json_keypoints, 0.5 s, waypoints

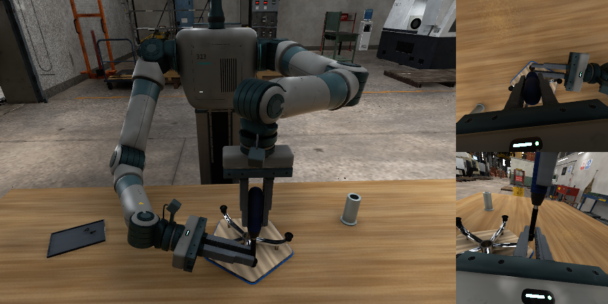R 727 72 78, 17 97 -19, 98 -18 0, 15. L 729 82 192, 1 0 -100, 0 -100 0, 31. Camera 1173 22 586, -89 1 -46, 2 100 -1
{"right": {"points": [706.5, -44.0, 100.3, 710.2, 75.1, 77.7, 744.6, 68.9, 77.9]}, "left": {"points": [728.5, 81.8, 312.1, 729.3, 56.2, 192.1, 729.2, 107.1, 192.0]}}

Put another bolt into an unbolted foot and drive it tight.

{"right": {"points": [706.3, -44.1, 93.8, 709.3, 74.6, 68.9, 744.1, 68.5, 69.0]}, "left": {"points": [729.7, 82.2, 304.5, 730.0, 64.5, 184.6, 729.9, 99.5, 184.5]}}
